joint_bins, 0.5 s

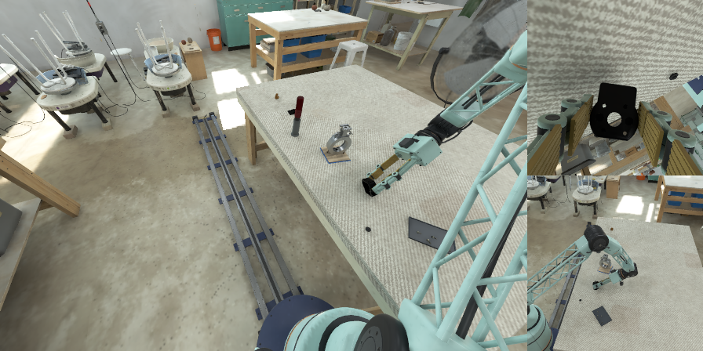R joints 23 51 97 20 82 52, 604 -124 65, -53 59 -61, -84 -23 50, 61. Torso joints 10. Base. Head 12 50. Camera 55 226 675, 63 13 -77, 21 -98 0

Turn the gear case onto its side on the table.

155 132 146 176 124 68 74 128 128 128 128 128 128
